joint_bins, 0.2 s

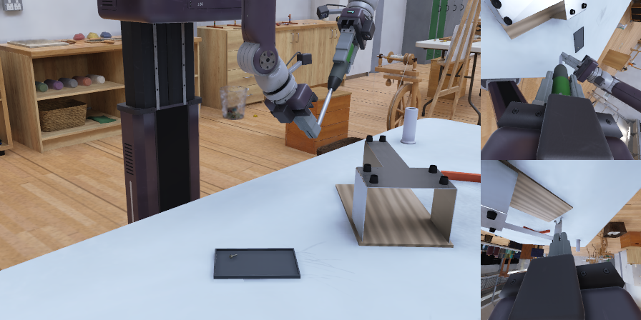R joints -4 65 24 91 108 42 -19, 432 -20 933, 15 65 -75, -98 -1 -21, 2. L joints 12 34 33 105 85 42 -80, 409 110 1065, 16 -65 -75, 18 -72 67, 32. Torso joints 914. Base. Camera 1084 -903 1231, -67 67 -32, 71 71 1

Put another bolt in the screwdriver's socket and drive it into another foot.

128 128 128 128 128 128 128 0 127 129 129 127 130 128 127 60 128 128 128 128
